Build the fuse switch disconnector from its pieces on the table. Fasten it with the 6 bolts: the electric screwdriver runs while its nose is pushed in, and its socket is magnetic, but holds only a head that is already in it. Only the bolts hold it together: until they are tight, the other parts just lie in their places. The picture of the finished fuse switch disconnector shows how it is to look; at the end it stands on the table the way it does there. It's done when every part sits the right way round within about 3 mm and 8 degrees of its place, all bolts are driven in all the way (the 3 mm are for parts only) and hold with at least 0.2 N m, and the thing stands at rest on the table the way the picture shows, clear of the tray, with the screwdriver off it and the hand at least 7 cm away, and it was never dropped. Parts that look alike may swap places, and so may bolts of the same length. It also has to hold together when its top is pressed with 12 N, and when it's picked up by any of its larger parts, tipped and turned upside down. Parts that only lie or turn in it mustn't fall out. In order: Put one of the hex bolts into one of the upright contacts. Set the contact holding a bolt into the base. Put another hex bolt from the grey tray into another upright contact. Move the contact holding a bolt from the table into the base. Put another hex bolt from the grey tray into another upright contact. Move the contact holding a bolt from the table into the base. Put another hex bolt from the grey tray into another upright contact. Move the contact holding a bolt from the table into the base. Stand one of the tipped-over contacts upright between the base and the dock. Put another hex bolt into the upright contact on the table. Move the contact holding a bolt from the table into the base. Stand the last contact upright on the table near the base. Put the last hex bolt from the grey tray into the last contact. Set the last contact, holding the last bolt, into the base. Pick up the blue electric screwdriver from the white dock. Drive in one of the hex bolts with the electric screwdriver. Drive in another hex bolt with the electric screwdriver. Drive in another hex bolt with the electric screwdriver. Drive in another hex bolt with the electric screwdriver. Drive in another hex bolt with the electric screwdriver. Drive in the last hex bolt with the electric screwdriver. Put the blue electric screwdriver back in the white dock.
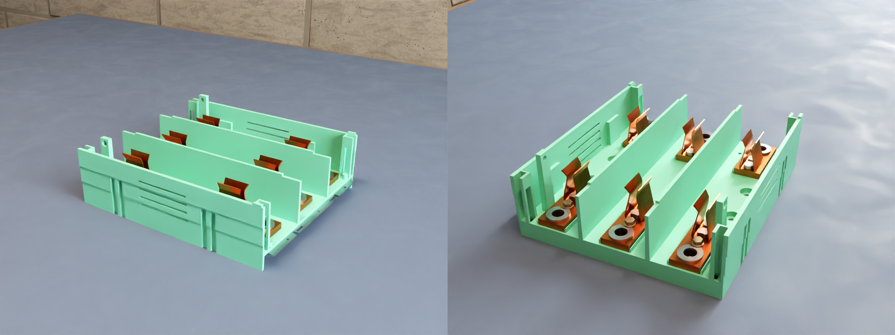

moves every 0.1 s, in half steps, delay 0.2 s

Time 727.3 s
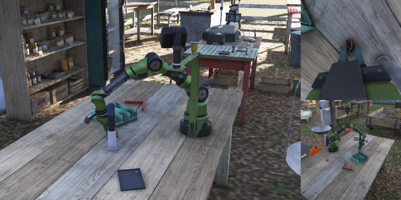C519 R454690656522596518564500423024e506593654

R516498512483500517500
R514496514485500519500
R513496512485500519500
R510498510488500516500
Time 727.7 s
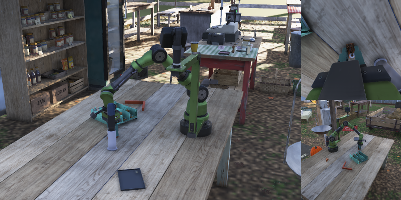C519 R458690658509599507564500424024e512585659

R507502504493500507500
R501504501
hold
hold
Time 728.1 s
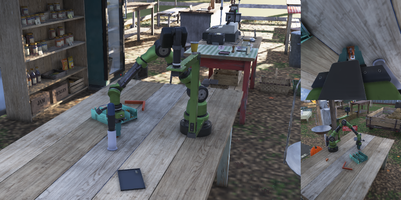C519 R459690660500600500564500423024e517579664

hold
R500500500500500500476
hold
hold
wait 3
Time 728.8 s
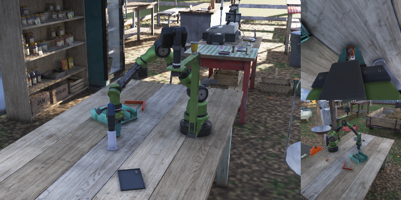C519 R459690660500600500564500423017e516579664

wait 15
R500498500
R500490500
R500476500
R497456503500506500500
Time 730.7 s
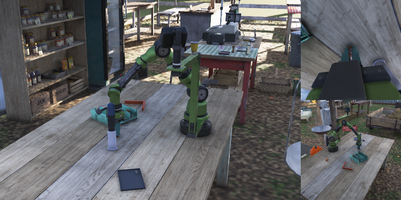C519 R459690660500600500564500423012e516579664

R493438510500516500500
R484432531500532500500
R476434554500544500500
R468444571499550499500
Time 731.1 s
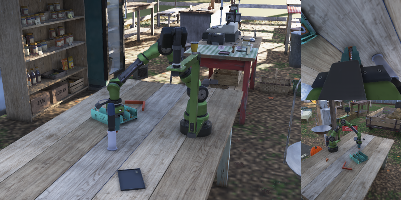C519 R459681661500600500560500420012e520576665

R464458579499554499500
R464468579500556500500
R465476577500556500500
R465482580500554500500
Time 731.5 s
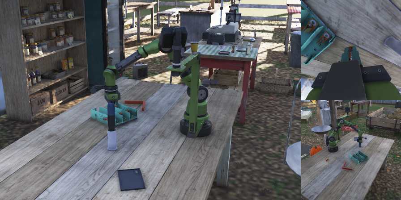C519 R452669675501600499528499404012e521575669

R464488581500554500500
R464494581501556501500
R465498583501556501500
R464500584500554500500
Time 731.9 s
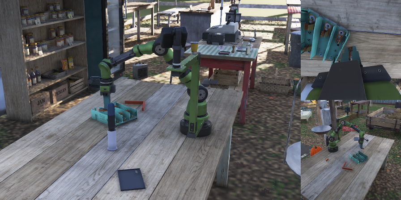C519 R445665692501600499486499401012e514579672

R461504584500552500500
R464512579500544500500
R469518567501536501500
R478524543501526501500
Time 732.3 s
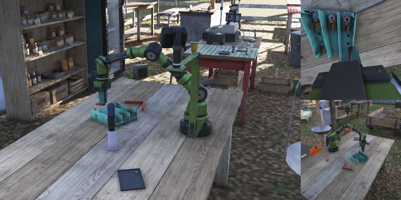C519 R437665710501600499448500415012e505588678

R488526524499516501500
R493522510
R499514504501502501500
hold
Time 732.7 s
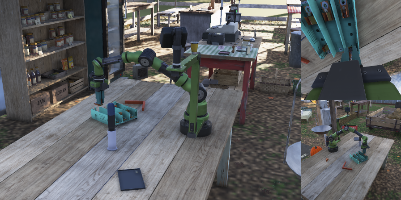C519 R432670720500600499431499427012e499596684

hold
hold
R500500500
hold
hold
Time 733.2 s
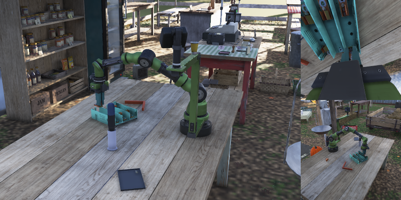C519 R432672721500600499431499428012e499596684

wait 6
R500502500
R500508497
R500518497
R501534499501498499500
R501546501
R500544500500500500500e487522493
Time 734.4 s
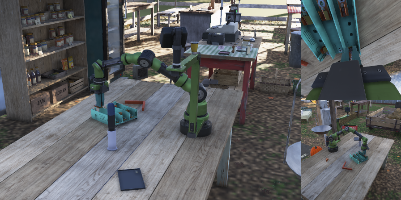C519 R432674720500600500431499428012e498597684

R497536500
R499524499e490518487
R499514499
R500508500
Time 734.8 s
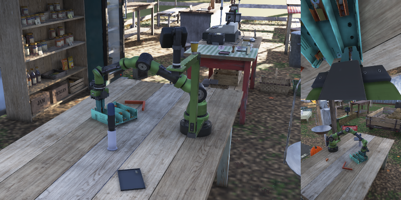C519 R432683721500600500431500427012e496601683

R500506500
R500506500
R500506500
hold
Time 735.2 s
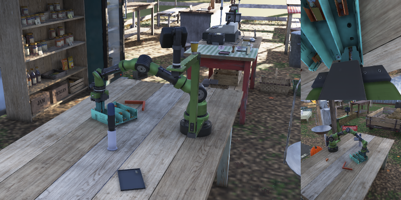C519 R432685720500600500431500427012e495603682

R500504500
hold
hold
hold
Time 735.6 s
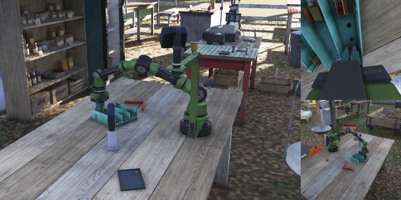C519 R432686720500600500431500427012e494603682

hold
hold
hold
hold
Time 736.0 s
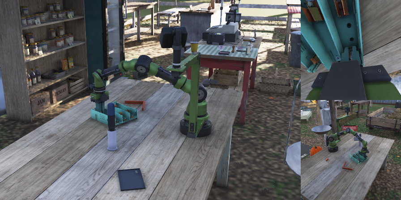C519 R432686720500600500431500427012e494603682

hold
hold
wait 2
R500500500500500500515
R500500500500500500510
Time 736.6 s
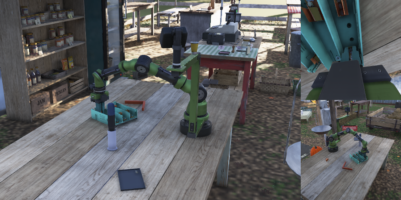C519 R432686720500600500431500427012e494603682

hold
hold
hold
hold
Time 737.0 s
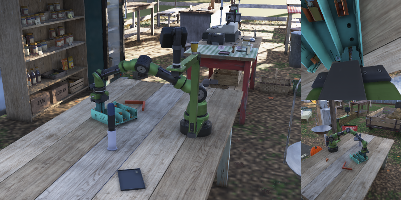C519 R432686720500600500431500427019e494603682

hold
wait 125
R500492500
R501480501
R500462500
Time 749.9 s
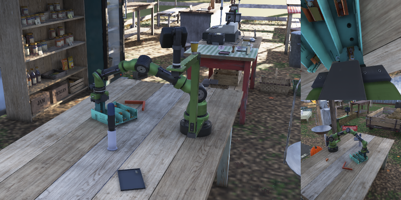C519 R432686720500600500431500427022e494603682

R500448500
R500436500499492499500
R501426501497482497540
R504414504497470497540
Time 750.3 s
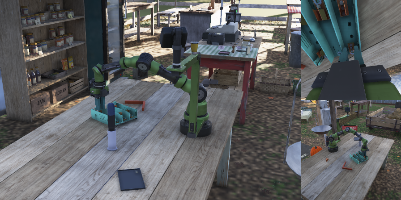C519 R432677721500600500432500427022e496600682

R509406508497460494540
R522410524497454492533
R539422543497450492500
R557438560496448490500
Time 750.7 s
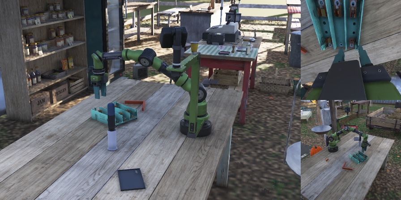C519 R433661721503600498448500415046e499595685

R567454572497446489500
R572466575498444490500
R577474570501442490500
R579480568501442490500
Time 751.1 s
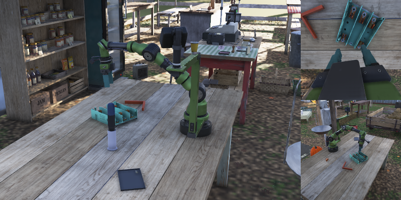C519 R446646735511599499489500401064e504590693

R581486566503444489500
R582488562503444489500
R583486558504444490500
R585486553505444491500
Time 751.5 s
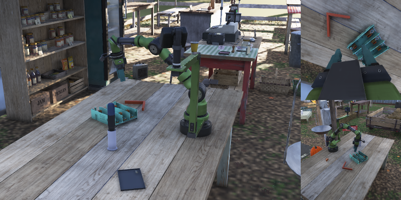C519 R464642750517598506531500405064e512583696

R583490546505442491500
R583496541508444491500
R581498536508444491500
R581498534508444494500
